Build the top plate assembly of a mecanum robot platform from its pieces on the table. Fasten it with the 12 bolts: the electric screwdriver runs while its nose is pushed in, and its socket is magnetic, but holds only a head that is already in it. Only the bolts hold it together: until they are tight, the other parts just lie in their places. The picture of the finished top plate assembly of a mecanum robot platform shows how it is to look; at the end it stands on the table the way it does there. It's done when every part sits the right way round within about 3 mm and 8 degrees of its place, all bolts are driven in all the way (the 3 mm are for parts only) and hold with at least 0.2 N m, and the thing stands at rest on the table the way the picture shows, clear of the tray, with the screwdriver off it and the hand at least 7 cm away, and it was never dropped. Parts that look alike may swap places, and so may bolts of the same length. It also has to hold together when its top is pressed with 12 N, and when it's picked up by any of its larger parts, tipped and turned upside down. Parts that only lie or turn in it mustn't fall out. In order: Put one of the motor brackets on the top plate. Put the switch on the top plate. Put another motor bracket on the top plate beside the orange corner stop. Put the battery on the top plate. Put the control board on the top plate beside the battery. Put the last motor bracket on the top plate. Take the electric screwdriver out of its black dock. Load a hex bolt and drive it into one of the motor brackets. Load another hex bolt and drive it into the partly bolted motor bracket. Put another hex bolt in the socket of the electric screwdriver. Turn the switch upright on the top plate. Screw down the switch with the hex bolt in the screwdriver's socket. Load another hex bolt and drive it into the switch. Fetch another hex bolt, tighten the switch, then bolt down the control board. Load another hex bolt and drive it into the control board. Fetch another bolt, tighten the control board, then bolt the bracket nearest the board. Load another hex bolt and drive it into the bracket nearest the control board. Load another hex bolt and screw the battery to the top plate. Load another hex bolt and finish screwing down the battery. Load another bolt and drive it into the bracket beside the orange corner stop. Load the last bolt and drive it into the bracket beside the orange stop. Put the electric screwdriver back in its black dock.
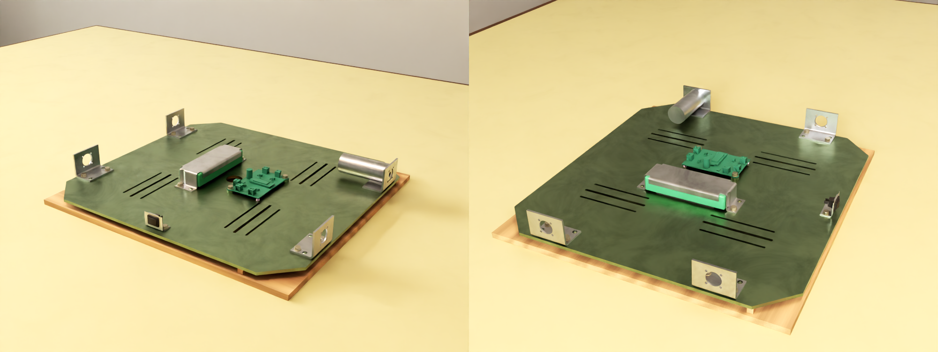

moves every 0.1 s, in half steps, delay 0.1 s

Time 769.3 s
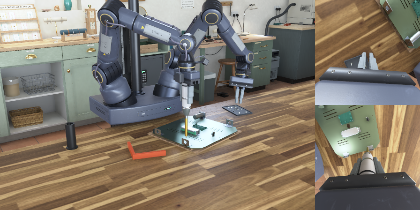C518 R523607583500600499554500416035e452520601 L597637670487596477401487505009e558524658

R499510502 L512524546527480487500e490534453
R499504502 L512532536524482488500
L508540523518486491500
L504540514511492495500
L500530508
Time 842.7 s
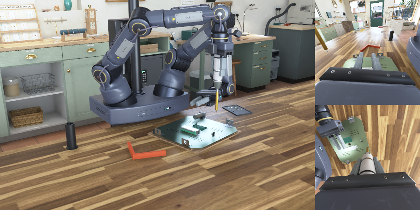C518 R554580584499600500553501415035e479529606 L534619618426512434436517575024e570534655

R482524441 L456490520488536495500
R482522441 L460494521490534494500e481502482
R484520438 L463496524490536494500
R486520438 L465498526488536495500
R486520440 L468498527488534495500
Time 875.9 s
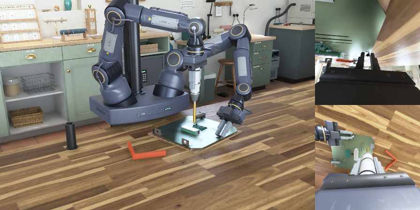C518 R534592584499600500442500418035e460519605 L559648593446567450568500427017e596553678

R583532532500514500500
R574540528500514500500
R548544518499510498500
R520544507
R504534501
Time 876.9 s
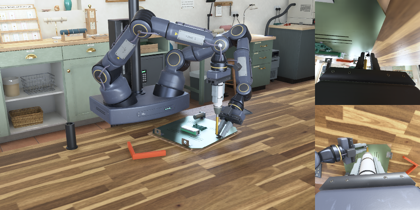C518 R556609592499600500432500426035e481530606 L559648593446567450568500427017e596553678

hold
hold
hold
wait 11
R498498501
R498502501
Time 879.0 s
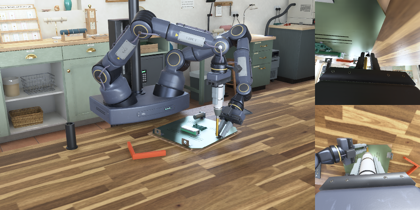C518 R557611592499600500432500426035e482531606 L559648593446567450568500427017e596553678

hold
R501496502
R499496502
R498498501
R496500501
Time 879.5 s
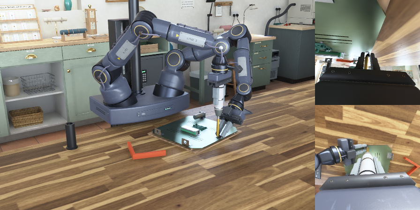C518 R557611592499600500432500426035e482532606 L559648593446567450568500427017e596553678

R496500501
R496500501
hold
hold
hold
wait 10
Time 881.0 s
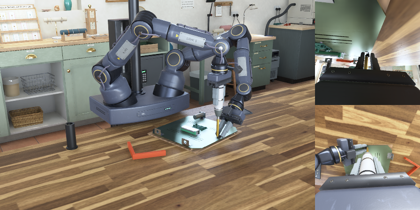C518 R557611592500600500432500426035e482532606 L559648593446567450568500427017e596553678

hold
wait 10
R496496501
R496494501
hold
hold
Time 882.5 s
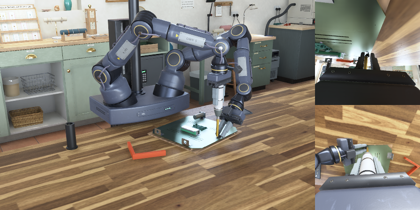C518 R557611592499600500432500426035e482531606 L559648593446567450568500427017e596553678

R498494501
R498496501
R498498501
R498500501
hold
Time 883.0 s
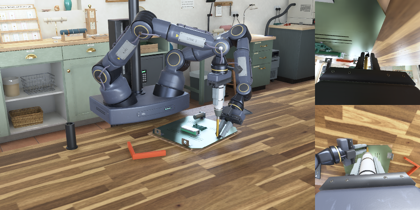C518 R557611592499600500432500426035e482532606 L559648593446567450568500427017e596553678

R498500501
hold
hold
hold
hold
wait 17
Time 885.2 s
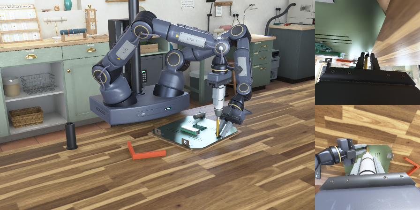C518 R557611592499600500432500426035e483532606 L559648593446567450568500427017e596553678

hold
R498498501
R498494499
hold
R498494501
hold
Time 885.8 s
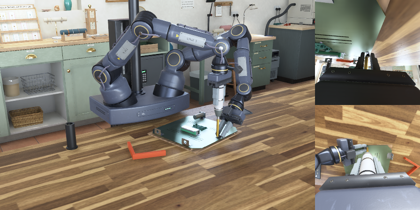C518 R557611592499600500432500426035e482532606 L559648593446567450568500427017e596553678

R498496501
R498498501
R498500501
R498500501
hold
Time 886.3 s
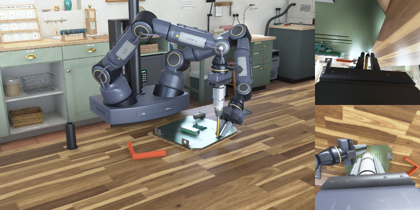C518 R557611592499600500432500426035e483532606 L559648593446567450568500427017e596553678

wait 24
R495496503
R495494505
hold
hold
hold
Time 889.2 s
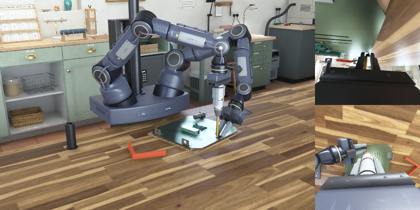C518 R557611593499600500432500426035e482531606 L559648593446567450568500427017e596553678

hold
R496498501
R496500501
R496500499
hold
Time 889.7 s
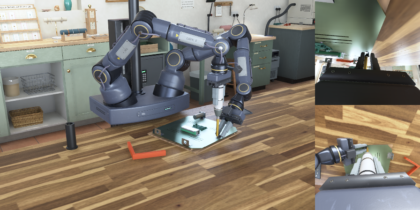C518 R557611593500600500432500426035e482531606 L559648593446567450568500427017e596553678

hold
hold
hold
hold
hold
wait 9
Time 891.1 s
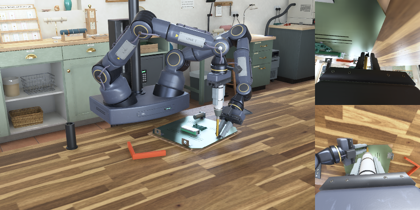C518 R557611592500600500432500426035e482531606 L559648593446567450568500427017e596553678

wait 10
R498498499
R497496497
hold
hold
hold
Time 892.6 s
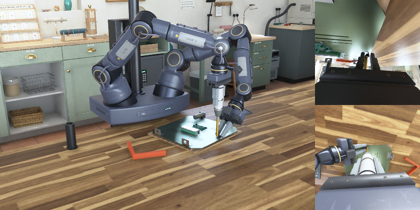C518 R557611592499600501432500426035e482532606 L559648593446567450568500427017e596553678

hold
R498498499
hold
R496500501
hold
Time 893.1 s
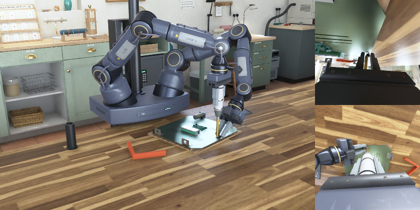C518 R557611592499600500432500426035e482532606 L559648593446567450568500427017e596553678

R496502501
hold
hold
hold
hold
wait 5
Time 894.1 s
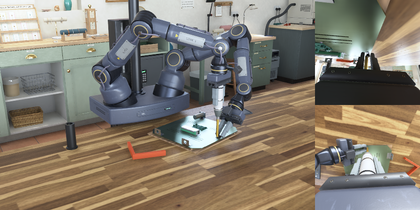C518 R557611592500600500432500426035e482531606 L559648593446567450568500427017e596553678

hold
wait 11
R499498502
R499496502
R499494502
hold
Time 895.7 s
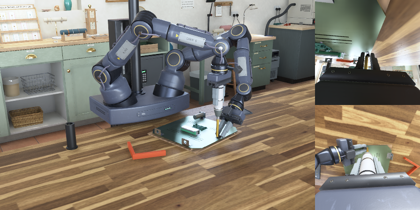C518 R557611592499600500432499426035e482532606 L559648593446567450568500427017e596553678

hold
R496496501
R496498501
R496500499
hold
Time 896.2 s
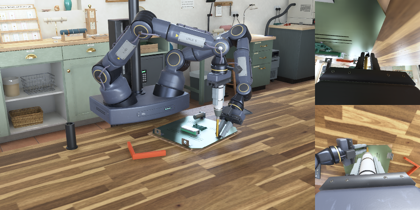C518 R557611592499600500432500426035e482531606 L559648593446567450568500427017e596553678

R496502499
hold
hold
R498502501
hold
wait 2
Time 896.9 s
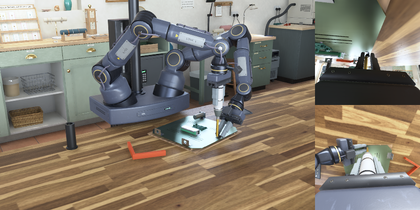C518 R557611592500600500432500426035e482532606 L559648593446567450568500427017e596553678

hold
hold
hold
hold
hold
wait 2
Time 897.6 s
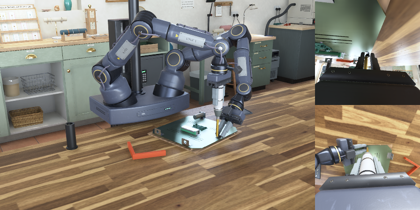C518 R557611592500600500432500426035e482532606 L559648593446567450568500427017e596553678

hold
hold
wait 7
R498500501
R501496502
R501496504
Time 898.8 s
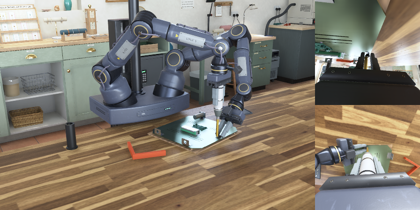C518 R557611592499600500432500426035e482532606 L559648593446567450568500427017e596553678

hold
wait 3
R498498501
R498500501
hold
R496502501
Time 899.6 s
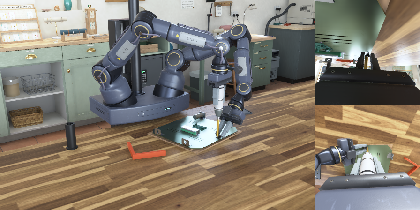C518 R557611592499600500432500426035e483532606 L559647593446567450568500427017e596553678

hold
hold
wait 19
R498500501
R498496501
R499494502
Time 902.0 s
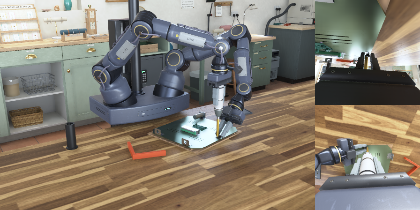C518 R557611592499600500432500426035e483532606 L559648593446567450568500427017e596553678

hold
hold
hold
hold
R498498501
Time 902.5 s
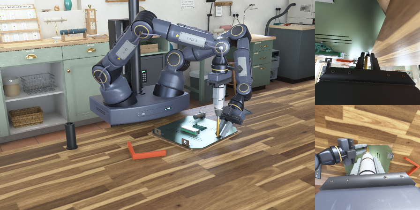C518 R557611592499600500432500426035e483532606 L559648593446567450568500427017e596553678

R498500501
R498502501
hold
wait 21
R496500499
R495496497
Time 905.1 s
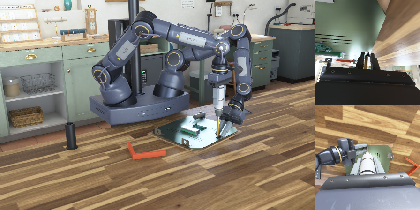C518 R558611592499600500432500426035e483532606 L559648593446567450568500427017e596553678

R495496495
hold
hold
hold
hold
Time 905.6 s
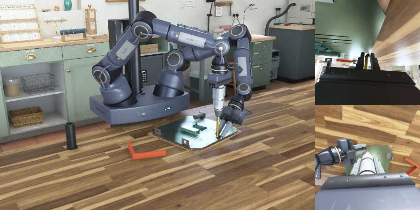C518 R557611592499600500432500426035e482532606 L559648593446567450568500427017e596553678

R498498501
R498500501
hold
hold
hold
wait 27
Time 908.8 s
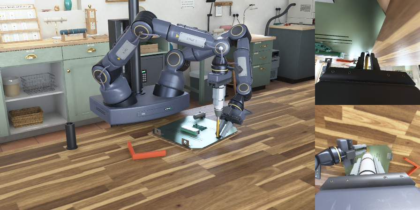C518 R557611592499600500432500426035e483532606 L559648593446567450568500427017e596553678

hold
hold
hold
hold
hold
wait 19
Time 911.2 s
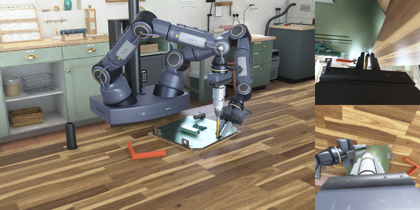C518 R557611592499600500432500426035e483532606 L559648593446567450568500427017e596553678

hold
hold
hold
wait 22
R498496501
R496492501
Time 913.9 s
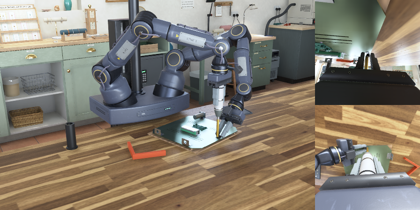C518 R557611592499600500432500426035e483532606 L559648593446567450568500427017e596553678

R497490503
R495488503
R495488503
R494490502
R494494502 L496498501
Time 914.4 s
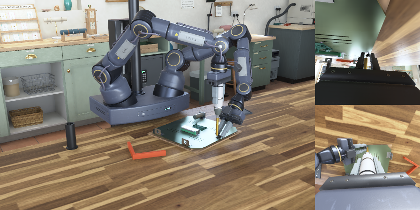C518 R557610592500600500432500426035e482531606 L559648593446567450568500427017e596553678

L495498503
L495498503
hold
L496498501
L495498503
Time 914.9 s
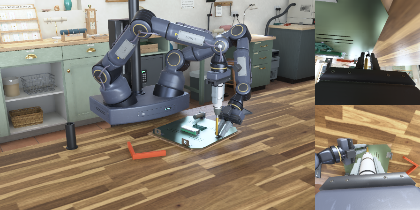C518 R556609592499600500432500426035e481530606 L559647594446567450568500427017e596553679

hold
L497500503
hold
hold
hold
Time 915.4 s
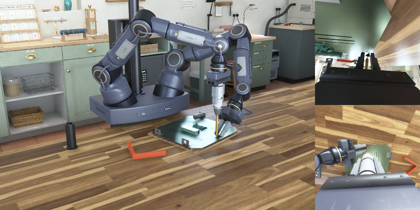C518 R556609592499600500432500426035e481531606 L558648594446567450568500427017e597553679

hold
hold
hold
hold
hold
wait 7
